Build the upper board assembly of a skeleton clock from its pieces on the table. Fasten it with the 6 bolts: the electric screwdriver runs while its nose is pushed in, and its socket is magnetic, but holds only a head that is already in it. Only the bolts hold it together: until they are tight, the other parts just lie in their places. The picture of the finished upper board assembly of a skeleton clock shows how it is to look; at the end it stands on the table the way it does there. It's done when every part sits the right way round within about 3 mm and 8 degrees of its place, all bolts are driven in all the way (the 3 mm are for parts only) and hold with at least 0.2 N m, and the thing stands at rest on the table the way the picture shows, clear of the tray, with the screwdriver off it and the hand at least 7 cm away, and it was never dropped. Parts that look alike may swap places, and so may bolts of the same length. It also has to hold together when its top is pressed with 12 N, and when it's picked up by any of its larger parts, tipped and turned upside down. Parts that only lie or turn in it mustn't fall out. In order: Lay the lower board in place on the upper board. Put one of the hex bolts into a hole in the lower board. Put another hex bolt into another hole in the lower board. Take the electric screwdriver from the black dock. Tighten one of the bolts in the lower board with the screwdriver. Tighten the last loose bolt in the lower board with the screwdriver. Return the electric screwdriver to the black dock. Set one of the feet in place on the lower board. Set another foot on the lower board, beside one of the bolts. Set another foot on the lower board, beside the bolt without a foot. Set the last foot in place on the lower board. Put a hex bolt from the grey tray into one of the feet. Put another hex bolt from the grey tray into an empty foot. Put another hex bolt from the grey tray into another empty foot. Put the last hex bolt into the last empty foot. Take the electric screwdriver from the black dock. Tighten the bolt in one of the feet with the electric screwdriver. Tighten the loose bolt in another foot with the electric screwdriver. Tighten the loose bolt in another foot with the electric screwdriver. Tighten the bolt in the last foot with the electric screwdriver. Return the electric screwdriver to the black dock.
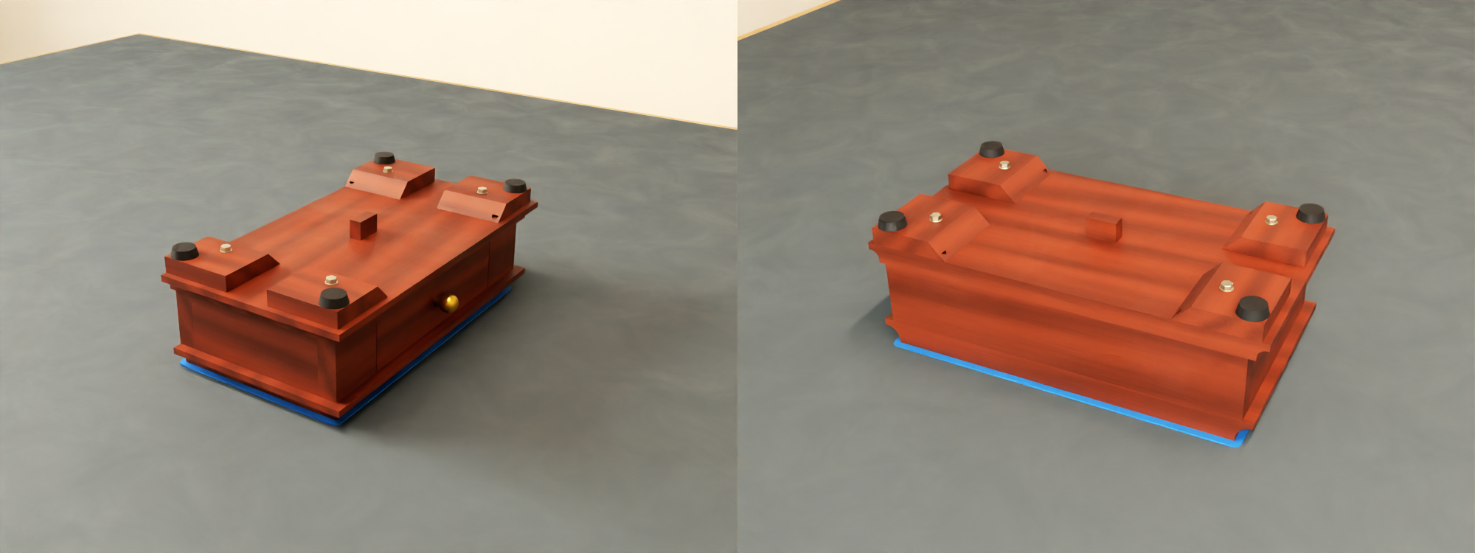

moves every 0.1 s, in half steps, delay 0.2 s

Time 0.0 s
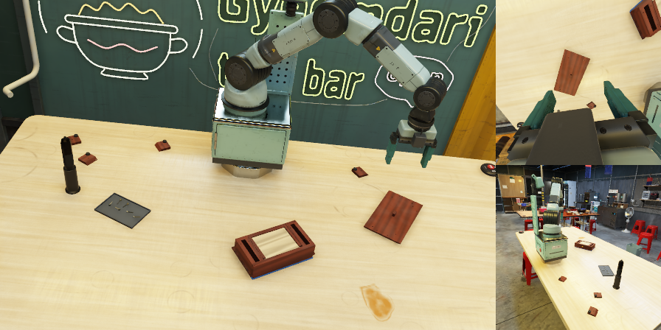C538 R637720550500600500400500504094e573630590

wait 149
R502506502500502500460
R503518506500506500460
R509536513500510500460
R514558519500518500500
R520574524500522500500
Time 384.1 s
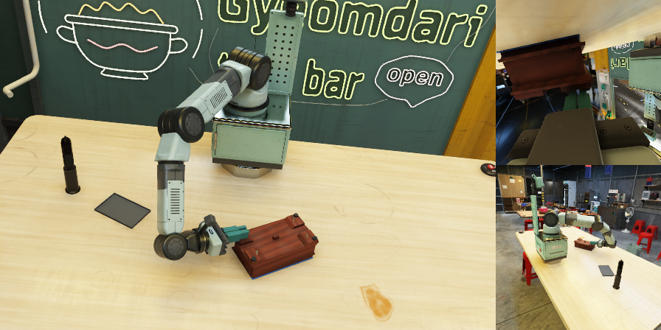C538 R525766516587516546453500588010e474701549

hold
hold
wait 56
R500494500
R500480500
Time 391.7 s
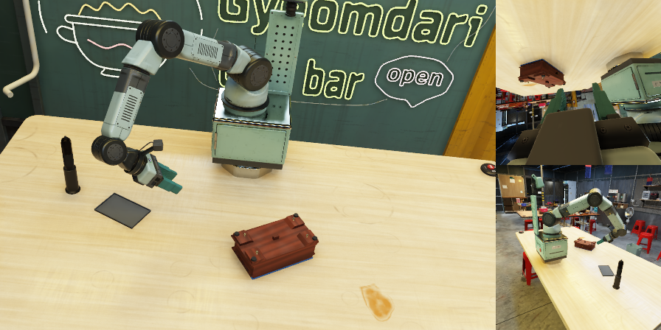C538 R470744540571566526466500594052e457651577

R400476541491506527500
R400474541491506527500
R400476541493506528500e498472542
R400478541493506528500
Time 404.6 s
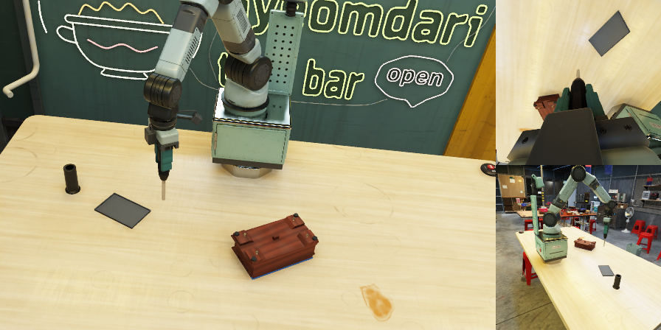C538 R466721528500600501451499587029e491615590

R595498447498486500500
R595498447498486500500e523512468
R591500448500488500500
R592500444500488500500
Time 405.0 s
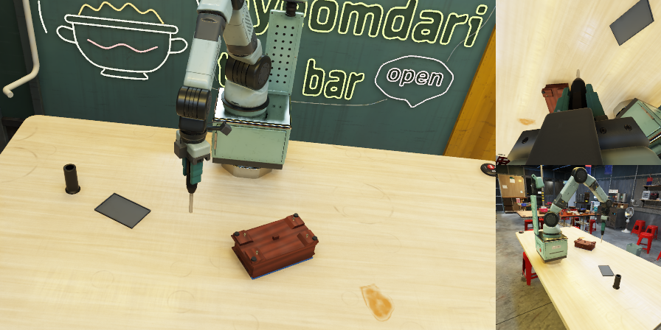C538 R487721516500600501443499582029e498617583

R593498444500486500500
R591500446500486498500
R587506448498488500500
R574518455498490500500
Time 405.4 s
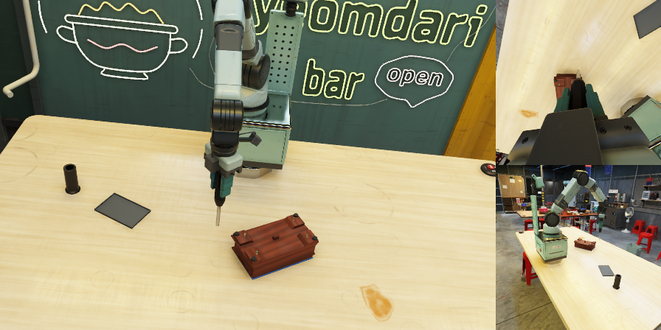C538 R506721505500600501435499576029e503620575

R557532465500492500500
R538536477500494500500
R517528492
R504516498
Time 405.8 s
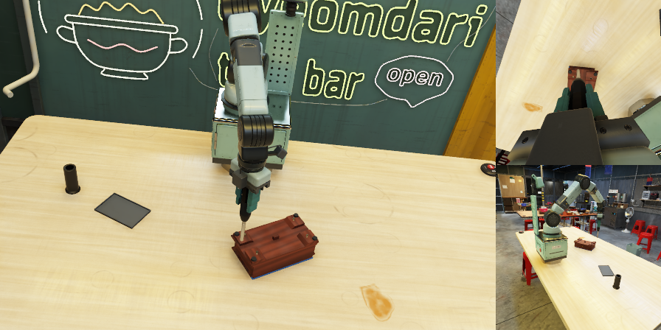C538 R522725496500600501429499571029e510627566

hold
R498500500
hold
hold
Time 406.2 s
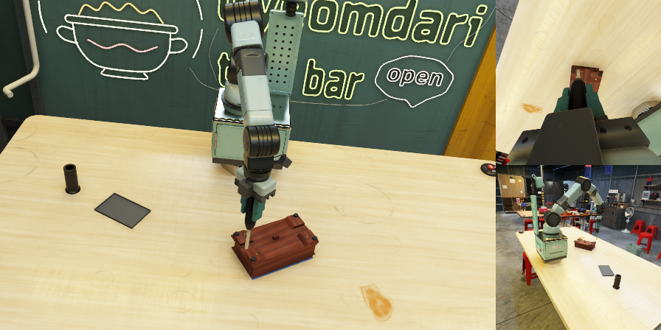C538 R524730495500600501429499570029e511629564

hold
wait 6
R508500503
R517504508
R527510513
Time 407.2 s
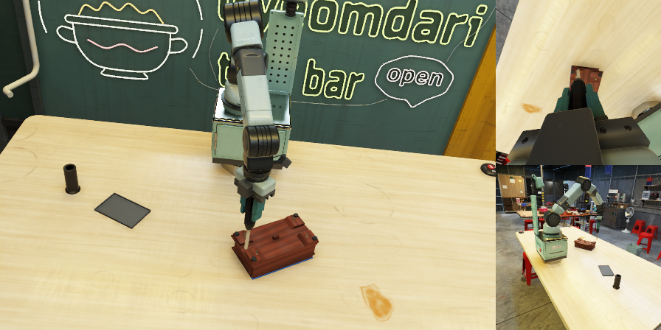C538 R524730495500600500429499570029e511629564

R533514515
R533518515
R525518510
R515516507
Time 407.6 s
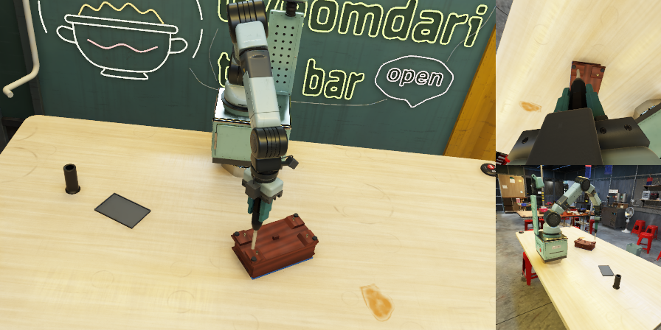C538 R530732498500600500429499570029e513628564

R508514505
R502508502
R500504500
hold
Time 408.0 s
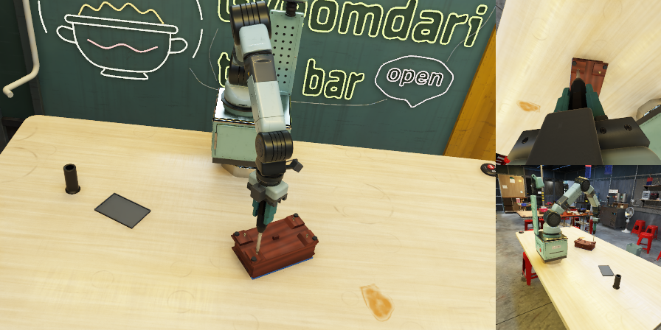C538 R533736499500600501429499570029e515629563

hold
hold
Re514498501
R500500500
R502504500
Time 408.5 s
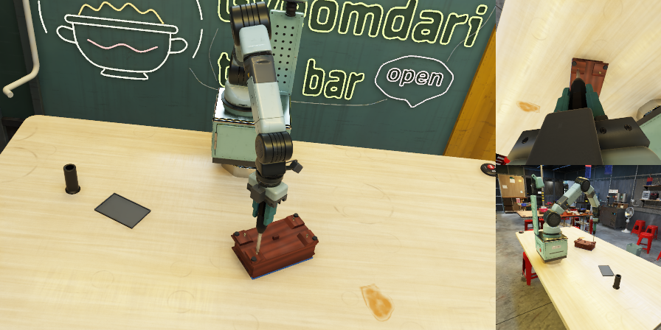C538 R533736499500600501429499570029e515629563

R500508500
R500510500
R500512500
hold
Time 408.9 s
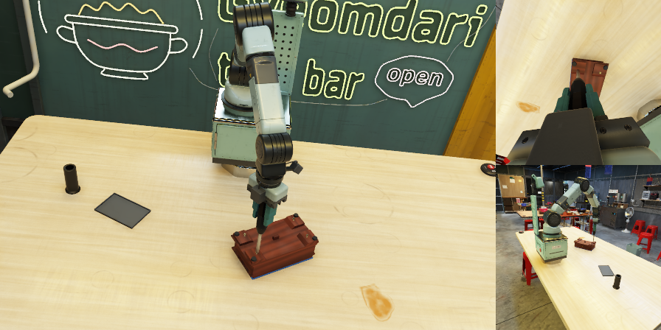C538 R533737499499600501429499570029e517629563

hold
hold
hold
R500508500
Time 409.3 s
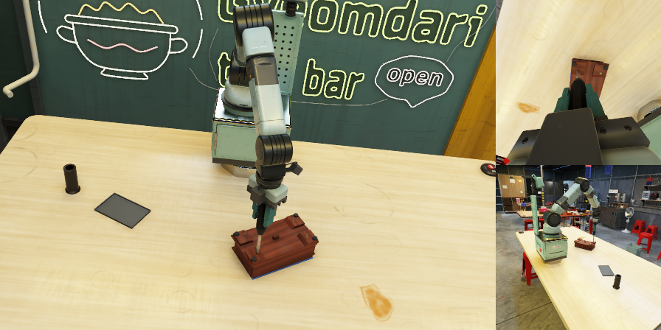C538 R533738499500600501429499570029e517630562

hold
R500508500
R500508502
R500510502
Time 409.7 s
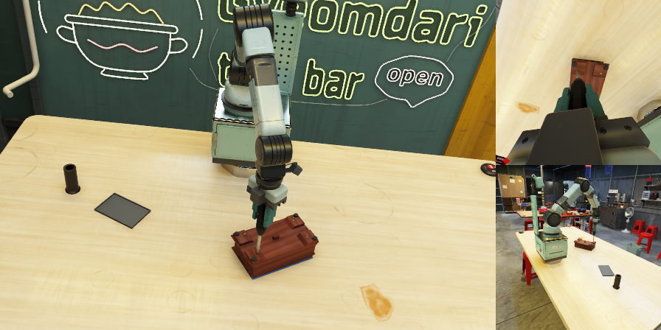C538 R533738499500600501429499570029e517630562

hold
hold
hold
R500508500
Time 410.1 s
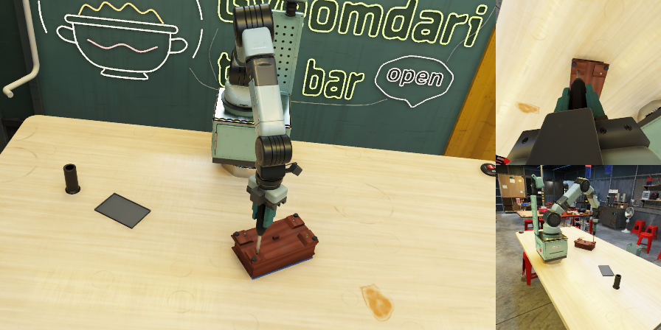C538 R533738499500600501429499570029e517630562

R500510500
hold
hold
hold
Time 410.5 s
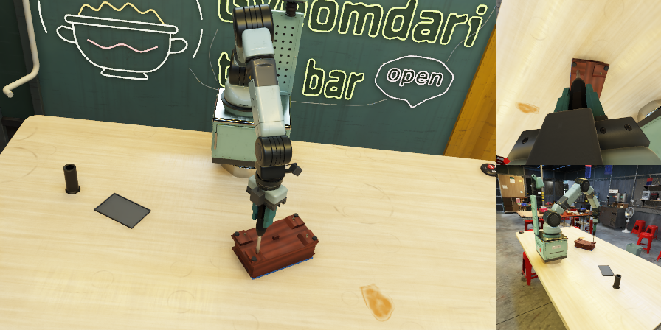C538 R533739499500600501429499570029e517630562

hold
hold
R502510500
hold
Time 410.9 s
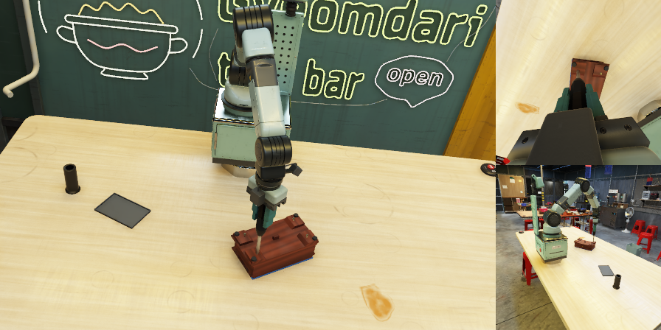C538 R533739499500600501429499570029e517630562

hold
R500508502
hold
hold
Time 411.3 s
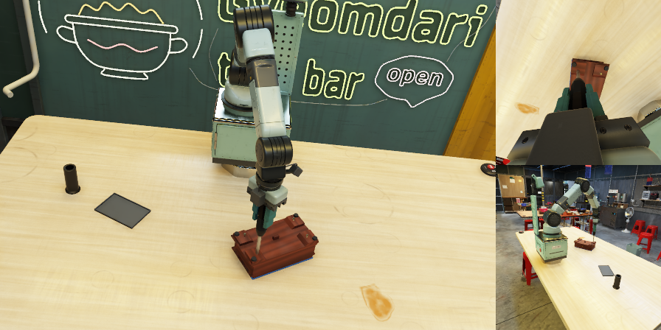C538 R533739499499600501429499570029e517630562

R500510500
hold
hold
hold
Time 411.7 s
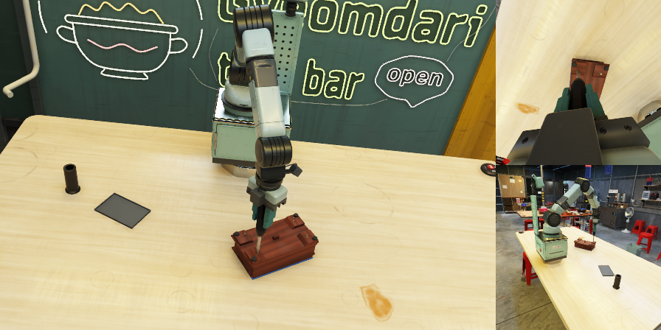C538 R533739499500600501429499570029e517630562

hold
hold
hold
R500510500
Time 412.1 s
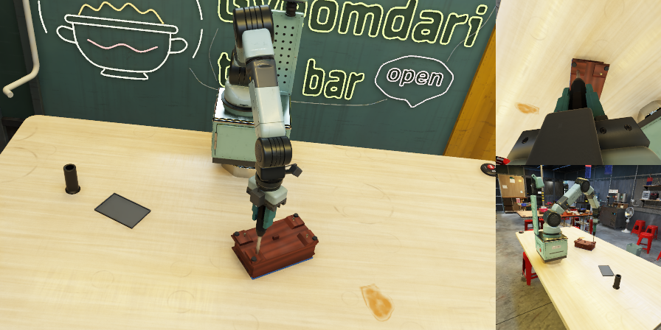C538 R533739499500600501429499570029e517631562

hold
hold
hold
hold
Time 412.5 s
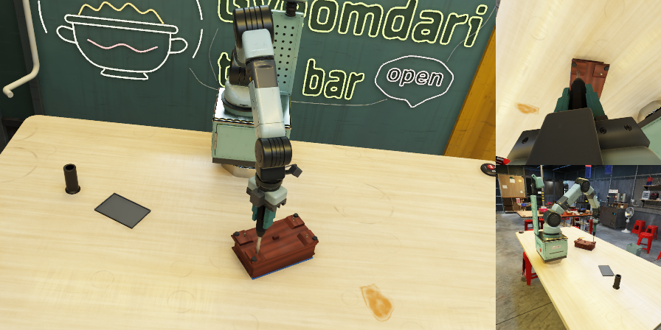C538 R533739499500600501429499570029e517631561

hold
hold
R502510502
hold
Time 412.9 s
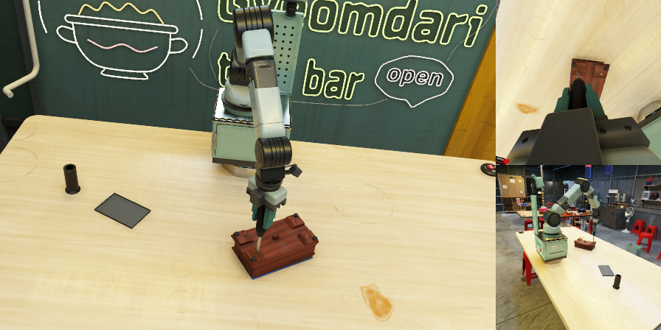C538 R533739499500600501429499570029e517631561

hold
R500508500
hold
hold
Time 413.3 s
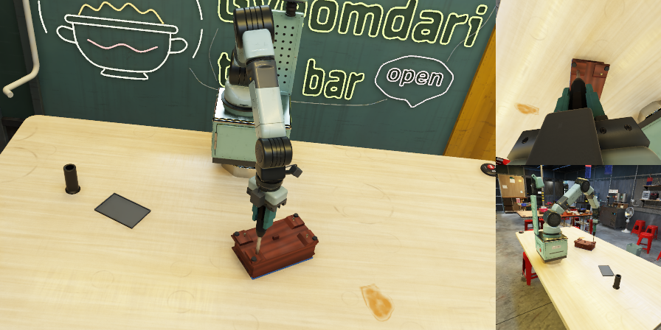C538 R533740499499600501429499570029e517631561

R500510500
hold
hold
hold
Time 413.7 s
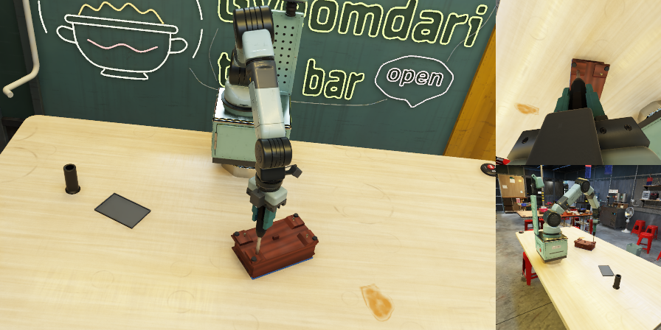C538 R533740499500600501429499570029e517631561

hold
hold
hold
hold
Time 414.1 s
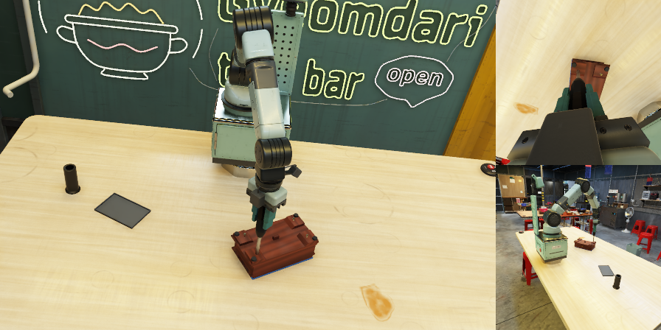C538 R533740499500600501428499569029e517631561

hold
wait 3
R502504502
R502492500
R506478503
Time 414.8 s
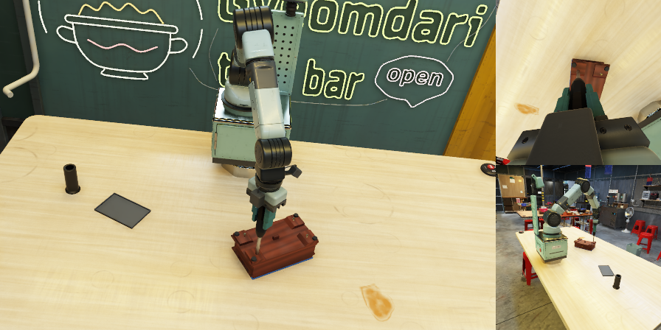C538 R533740499500600501429499570029e517631561

R523464512
R546450524500500498500
R565458534
R577470537
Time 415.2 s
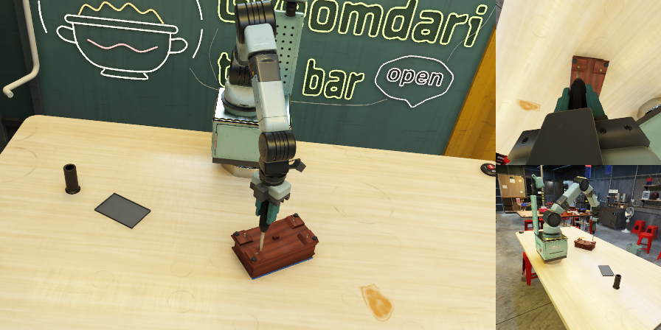C538 R536734501500600500429500570029e518628564

R583478540
R585480540
R581484538
R577488535
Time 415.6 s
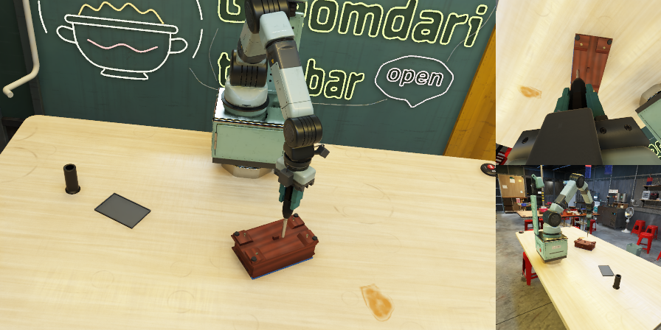C538 R552729509500600500429500570029e525623570

R562500528500502500500
R544510520
R525514512
R510512505
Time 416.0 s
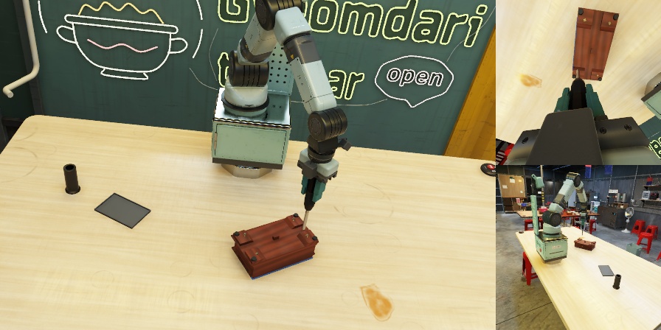C538 R566728516500600500429500571029e532621573

R504508502
hold
hold
hold
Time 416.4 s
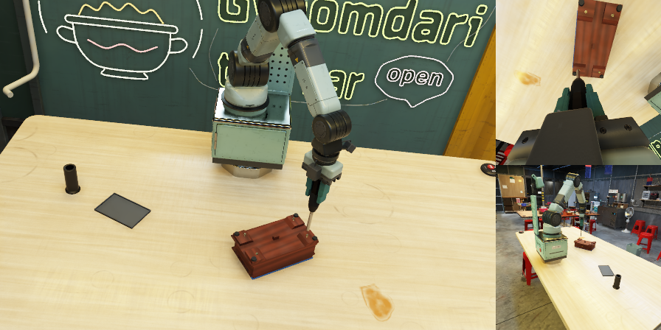C538 R569730517500600500429500571029e534622572

hold
hold
hold
hold
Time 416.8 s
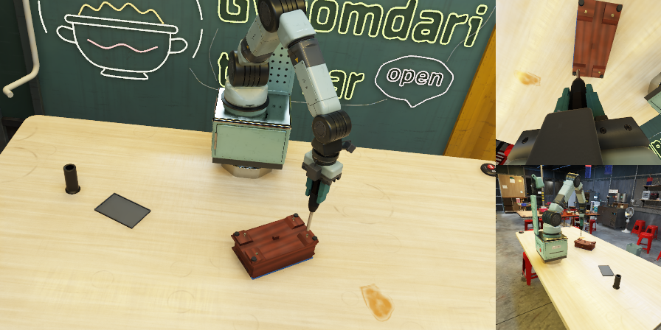C538 R569730517500600500429500571029e534622572

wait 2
R502502502
R503510506
R505518509
R505520507
R506518505
R504514502
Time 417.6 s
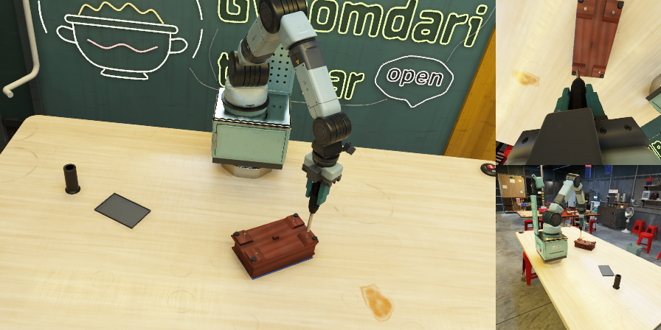C538 R569733518500600500429500571029e535623572

R502510502
hold
hold
hold
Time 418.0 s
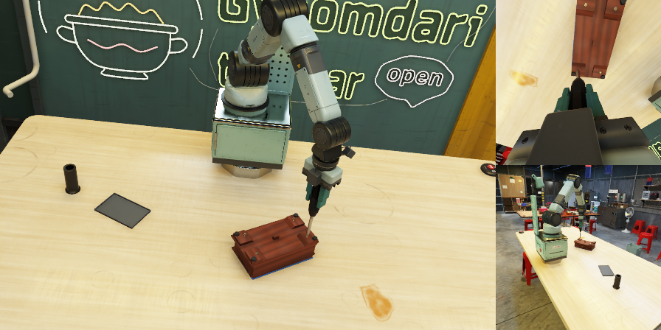C538 R570736519500600500429500571029e536624571

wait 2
R500502500
R500506500
R500510500
R500510500
R500510500
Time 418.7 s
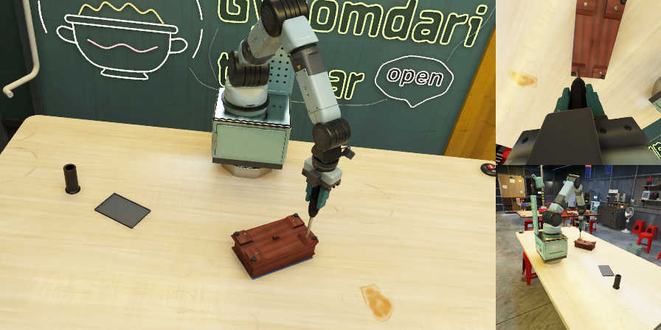C538 R570737519500600500429500571029e536624570

hold
hold
R500508502
hold
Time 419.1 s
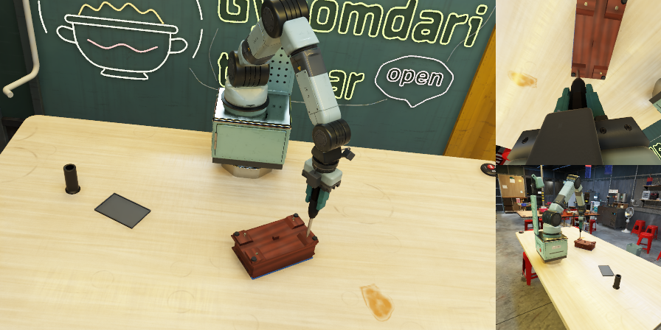C538 R570737519499600500429499571029e537625570

R500508500
hold
R500506500
R500508500
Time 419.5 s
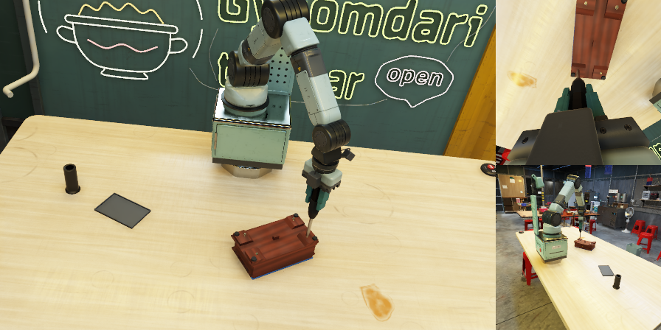C538 R570738519499600500429499571029e537625570

hold
hold
R500506500
R500508500
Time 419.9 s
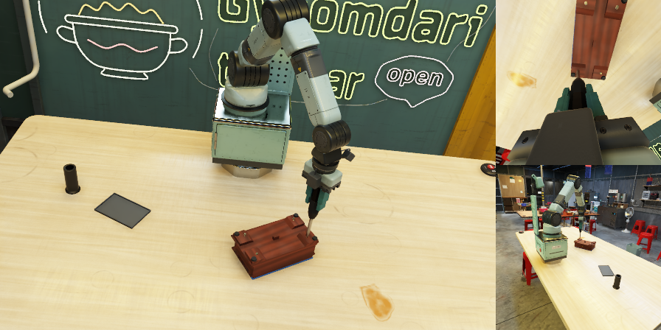C538 R570738519499600501429499571029e537625570

hold
hold
R500508500
hold
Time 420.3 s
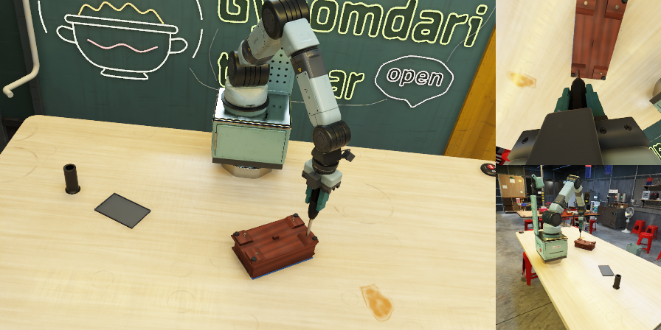C538 R570739519499600501429499571029e537625569

hold
hold
hold
R500508500
